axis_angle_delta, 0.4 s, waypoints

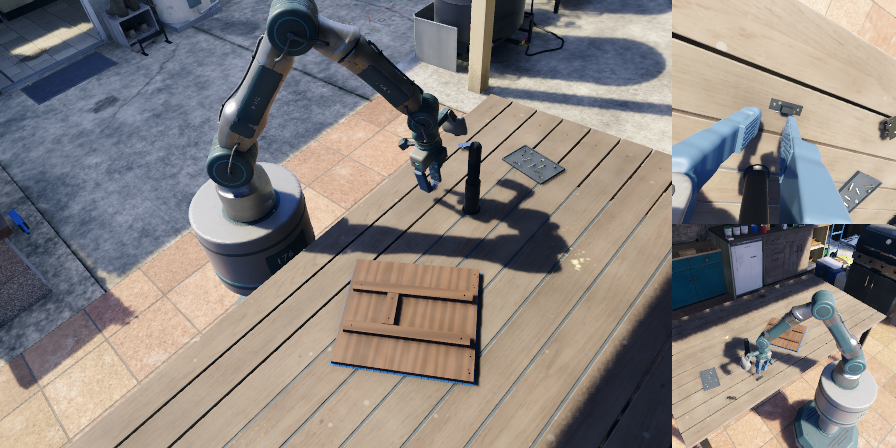R 388 398 807, 0 17 -98, -6 98 17, 30. Base. Camera 1044 -436 1770, -57 40 -72, 69 71 -15

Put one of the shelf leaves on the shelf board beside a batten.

position: -2.4 2.0 -1.7; rotation: 0.10 0.19 0.98 0.4
base: 0.0 0.0 0.0
